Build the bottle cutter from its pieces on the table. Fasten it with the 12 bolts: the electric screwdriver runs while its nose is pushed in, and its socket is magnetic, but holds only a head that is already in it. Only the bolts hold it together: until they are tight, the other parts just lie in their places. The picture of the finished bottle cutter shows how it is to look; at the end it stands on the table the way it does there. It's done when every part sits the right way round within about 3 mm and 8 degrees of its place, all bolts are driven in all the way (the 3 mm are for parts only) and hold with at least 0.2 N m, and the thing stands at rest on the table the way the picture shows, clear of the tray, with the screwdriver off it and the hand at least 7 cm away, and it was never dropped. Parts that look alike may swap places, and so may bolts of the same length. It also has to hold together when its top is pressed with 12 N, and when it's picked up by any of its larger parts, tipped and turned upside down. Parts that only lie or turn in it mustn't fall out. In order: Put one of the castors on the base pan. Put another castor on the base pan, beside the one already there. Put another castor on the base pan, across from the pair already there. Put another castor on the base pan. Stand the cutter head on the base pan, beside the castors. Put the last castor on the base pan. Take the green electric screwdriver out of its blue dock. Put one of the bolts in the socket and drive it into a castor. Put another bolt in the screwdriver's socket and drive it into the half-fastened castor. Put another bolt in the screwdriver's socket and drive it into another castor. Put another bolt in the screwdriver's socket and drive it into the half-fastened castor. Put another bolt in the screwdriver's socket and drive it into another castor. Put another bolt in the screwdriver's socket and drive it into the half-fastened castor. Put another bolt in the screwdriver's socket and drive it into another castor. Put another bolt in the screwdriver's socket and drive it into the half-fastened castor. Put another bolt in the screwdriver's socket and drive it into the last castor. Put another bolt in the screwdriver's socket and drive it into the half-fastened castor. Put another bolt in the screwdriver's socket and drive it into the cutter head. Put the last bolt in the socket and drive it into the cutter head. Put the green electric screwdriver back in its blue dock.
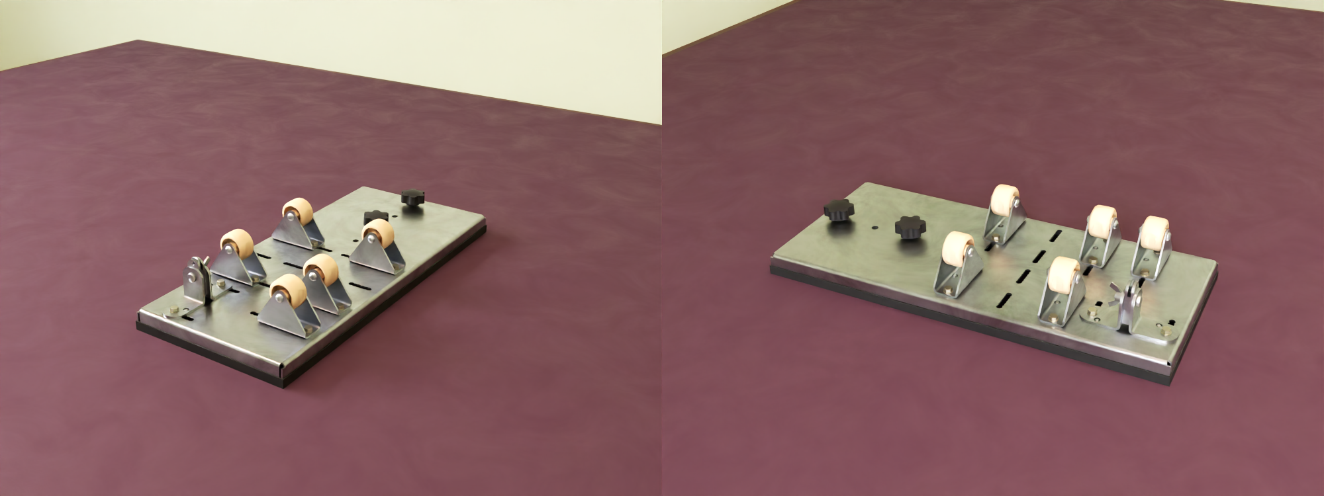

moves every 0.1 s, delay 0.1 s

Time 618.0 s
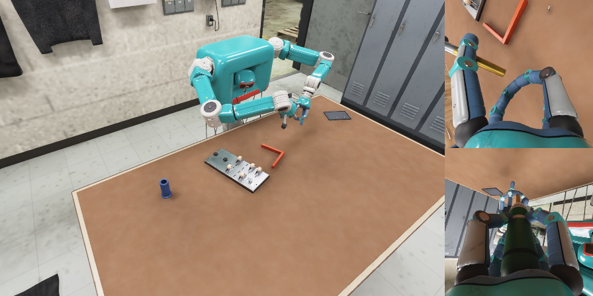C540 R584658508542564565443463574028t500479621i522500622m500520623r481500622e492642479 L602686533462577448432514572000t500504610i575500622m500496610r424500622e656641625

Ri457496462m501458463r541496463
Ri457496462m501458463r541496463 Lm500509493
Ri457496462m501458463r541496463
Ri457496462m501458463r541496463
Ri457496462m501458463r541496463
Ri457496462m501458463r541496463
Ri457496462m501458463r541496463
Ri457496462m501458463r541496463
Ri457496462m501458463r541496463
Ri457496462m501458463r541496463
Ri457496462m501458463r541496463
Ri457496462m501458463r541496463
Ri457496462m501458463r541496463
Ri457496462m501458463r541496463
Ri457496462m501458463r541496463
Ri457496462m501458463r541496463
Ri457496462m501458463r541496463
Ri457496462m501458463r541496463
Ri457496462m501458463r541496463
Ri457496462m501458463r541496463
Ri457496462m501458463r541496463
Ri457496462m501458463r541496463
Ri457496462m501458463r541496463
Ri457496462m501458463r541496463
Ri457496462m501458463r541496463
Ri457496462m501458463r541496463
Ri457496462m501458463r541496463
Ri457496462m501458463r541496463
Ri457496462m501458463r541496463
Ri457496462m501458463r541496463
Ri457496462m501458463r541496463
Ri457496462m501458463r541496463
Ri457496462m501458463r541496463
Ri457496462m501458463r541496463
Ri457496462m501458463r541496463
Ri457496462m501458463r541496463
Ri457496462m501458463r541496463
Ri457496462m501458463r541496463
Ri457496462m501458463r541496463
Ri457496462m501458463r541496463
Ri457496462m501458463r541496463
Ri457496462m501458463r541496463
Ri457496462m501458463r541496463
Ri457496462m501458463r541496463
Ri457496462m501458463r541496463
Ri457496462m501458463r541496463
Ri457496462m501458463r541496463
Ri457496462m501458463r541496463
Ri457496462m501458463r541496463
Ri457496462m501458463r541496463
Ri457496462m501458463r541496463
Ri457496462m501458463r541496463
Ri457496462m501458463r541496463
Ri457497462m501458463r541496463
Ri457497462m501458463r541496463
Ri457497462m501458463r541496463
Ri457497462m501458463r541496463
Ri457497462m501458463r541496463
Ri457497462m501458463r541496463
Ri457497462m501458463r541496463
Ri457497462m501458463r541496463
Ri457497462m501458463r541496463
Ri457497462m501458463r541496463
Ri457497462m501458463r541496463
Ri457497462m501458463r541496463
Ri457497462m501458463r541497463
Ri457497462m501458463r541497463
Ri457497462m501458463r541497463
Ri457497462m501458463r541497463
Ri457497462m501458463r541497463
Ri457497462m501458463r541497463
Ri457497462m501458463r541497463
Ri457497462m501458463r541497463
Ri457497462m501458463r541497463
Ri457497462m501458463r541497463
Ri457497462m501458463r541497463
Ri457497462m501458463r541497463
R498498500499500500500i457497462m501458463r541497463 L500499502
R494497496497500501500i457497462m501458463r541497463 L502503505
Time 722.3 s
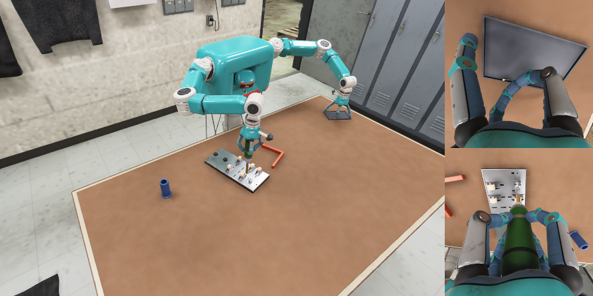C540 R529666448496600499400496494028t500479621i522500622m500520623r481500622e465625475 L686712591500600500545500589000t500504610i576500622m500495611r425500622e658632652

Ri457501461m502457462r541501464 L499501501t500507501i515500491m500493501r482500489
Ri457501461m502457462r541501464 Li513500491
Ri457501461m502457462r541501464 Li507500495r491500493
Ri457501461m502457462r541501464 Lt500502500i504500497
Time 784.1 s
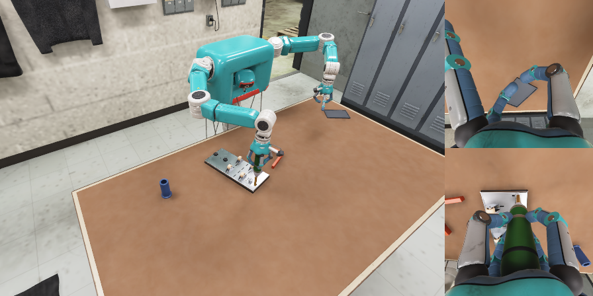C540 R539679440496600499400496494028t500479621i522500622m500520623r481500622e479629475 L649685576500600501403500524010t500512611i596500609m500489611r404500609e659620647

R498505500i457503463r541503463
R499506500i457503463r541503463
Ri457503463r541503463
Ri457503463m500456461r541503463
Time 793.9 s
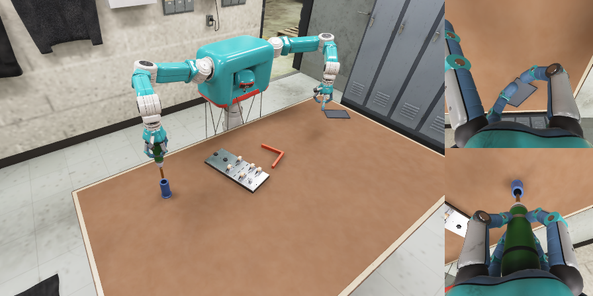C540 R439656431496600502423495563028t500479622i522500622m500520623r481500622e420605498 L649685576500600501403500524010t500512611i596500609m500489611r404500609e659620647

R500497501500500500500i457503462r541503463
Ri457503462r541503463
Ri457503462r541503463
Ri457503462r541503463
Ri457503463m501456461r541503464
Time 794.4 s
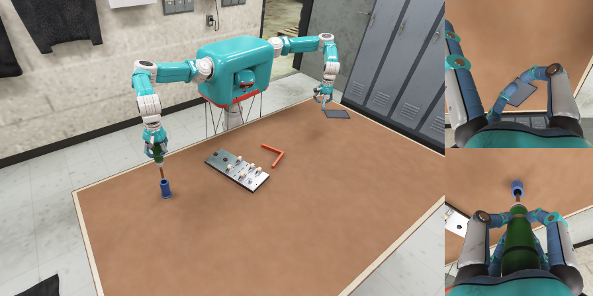C540 R439656431496600502423496564028t500479622i522500622m500520623r481500622e420605499 L649685576500600501403500524010t500512611i596500609m500489611r404500609e659620647

Ri457503463m501456461r541503464
Ri457503462r541503463
Ri457503462r541503463
Ri457503462r541503463
R500501501i457503463m501456461r541503464
R500509501i457503463m501456461r541503464
R500517501i457503462r541503463
R500522501i457503462r541503463
R500525501i457503462r541503463
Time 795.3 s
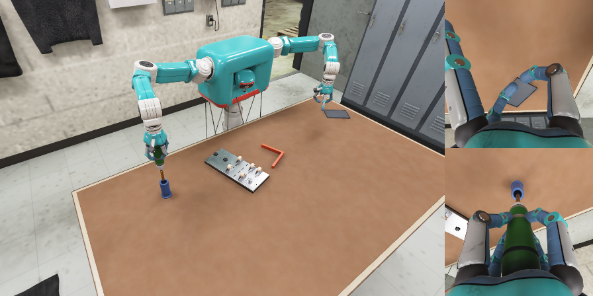C540 R439660431496600502423496564028t500479622i522500622m500520623r481500622e420606499 L649685576500600501403500524010t500512611i596500609m500489611r404500609e659620647

R500526501i457503463m501456461r541503464
R500524501i457503463m501456461r541503464
R500522501i457503463m501456461r541503464
R501518501i457503462m501456461r541503464
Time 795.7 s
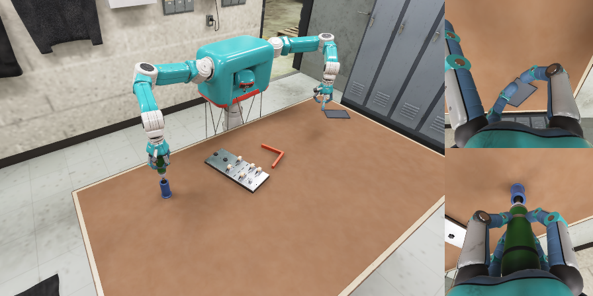C540 R439673431496600502423495564028t500479622i522500622m500520623r481500622e420608498 L649685576500600501403500524010t500512611i596500609m500489611r404500609e659620647

R500511501i457503462m501456461r541503464
R500505501i457503462m501456461r541503464
R499504500i457503462m501456461r541503464
R499504500i457503462m501456461r541503464
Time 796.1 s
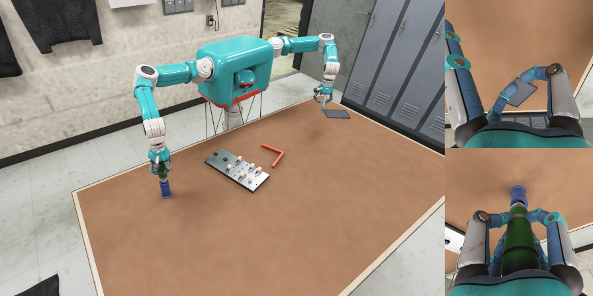C540 R439679431496600502423496564028t500479622i522500622m500520623r481500622e420610497 L649685576500600501403500524010t500512611i596500609m500489611r404500609e659620647

R499502501i457503462m501456461r541503464
R500499501i457503462m501456461r541503464
Ri457503462m501456461r541503464
Ri457503462m501456461r541503464
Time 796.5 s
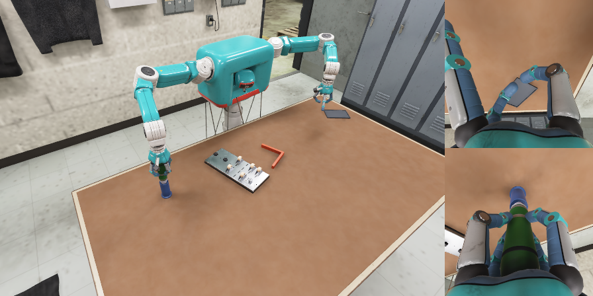C540 R439682431496600502423495564028t500479622i522500622m500520623r481500622e420611496 L649685576500600501403500524010t500512611i596500609m500489611r404500609e659620647

Rt500530480i457503462m501456461r541503464
Ri457503462m501456461r541503464
Ri457503462m501456461r541503464
R500499501t500516492i474502485m501473485r525502486
Rt500499500i499500500m500499500r501500500
Rt500499500i501500500m500501500r499500500
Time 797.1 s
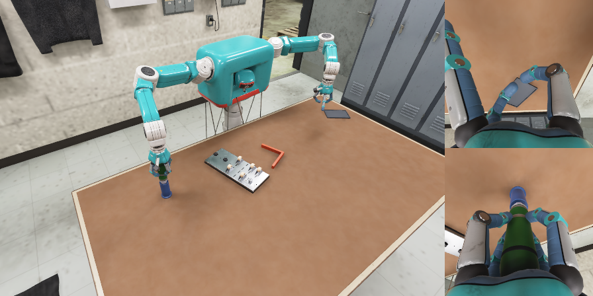C540 R439682431496600502423495564029t500478622i522500622m500520623r480500622e420611496 L649685576500600501403500524010t500512611i596500609m500489611r404500609e659620647

Rt500498500i502500500m500502500r498500500
Rt500497499i502500499m500503499r498500499
Rt500492500i507500500m500511499r490500500
Rt500483501i518500500m500520499r481500500
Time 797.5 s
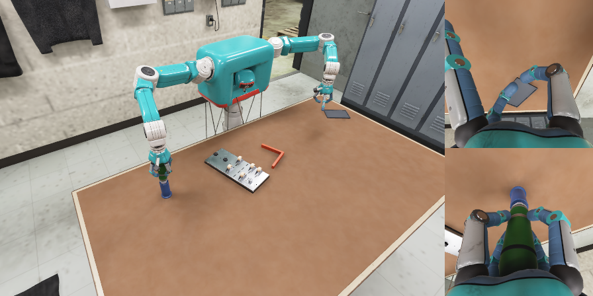C540 R439682431496600502423496564036t500475622i525500622m500523623r477500622e420611496 L649685576500600501403500524010t500512611i596500609m500489611r404500609e659620647

Rt500486501i516500501
Rm500511500
hold
Rt500498500r498500500
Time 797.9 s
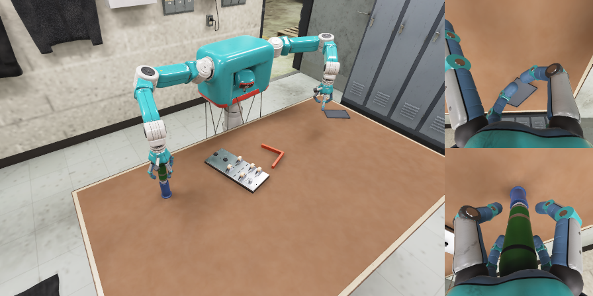C540 R439682431496600502423496564068t500460623i541500623m500541623r460500623e420611496 L649685576500600501403500524010t500512611i596500609m500489611r404500609e659620647

hold
R500493500
R500483500
R500473501
R500465502
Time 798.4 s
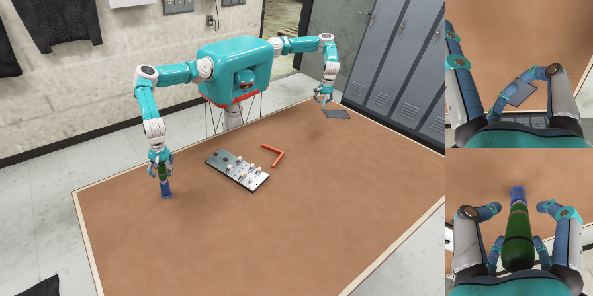C540 R439677431496600502423496564070t500458623i542500623m500541623r459500623e420610497 L649685576500600501403500524010t500512611i596500609m500489611r404500609e659620647

R500461501
R499461500
R499463501
R499466501
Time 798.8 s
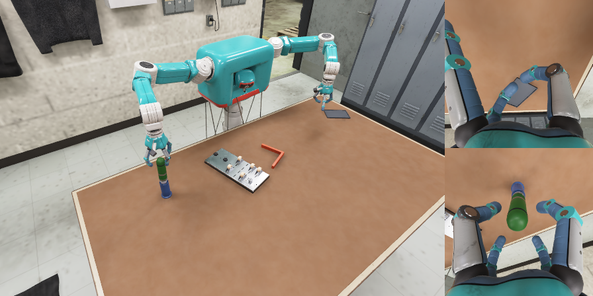C540 R439662431496600502423496564070t500458623i542500623m500541623r459500623e420607498 L649685576500600501403500524010t500512611i596500609m500489611r404500609e659620647

R499473501
R500481501
R499488500
R500492500
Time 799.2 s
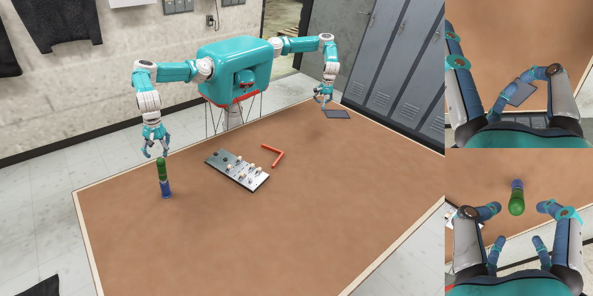C540 R439652431496600502423496564070t500458623i542500623m500541623r459500623e420605499 L649685576500600501403500524010t500512611i596500609m500489611r404500609e659620647

R500495500
hold
hold
hold
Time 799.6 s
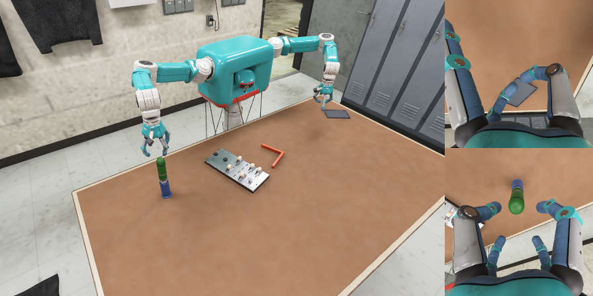C540 R439651431496600502423496564070t500458623i542500623m500541623r459500623e420605498 L649685576500600501403500524010t500512611i596500609m500489611r404500609e659620647

hold
hold
hold
hold
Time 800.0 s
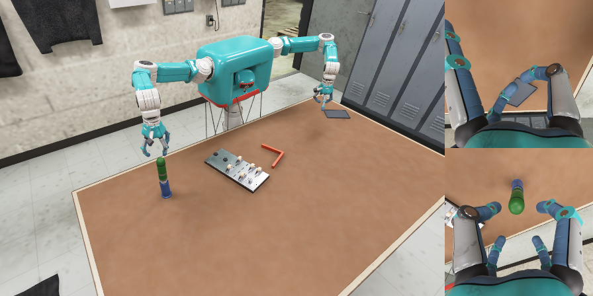C540 R439651431496600502423496564070t500458623i542500623m500541623r459500623e420605498 L649685576500600501403500524010t500512611i596500609m500489611r404500609e659620647

hold
hold
hold
hold
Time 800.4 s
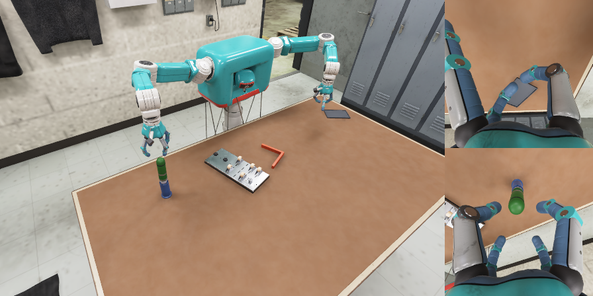C540 R439651431496600502423496564070t500458623i542500623m500541623r459500623e420605498 L649685576500600501403500524010t500512611i596500609m500489611r404500609e659620647

done
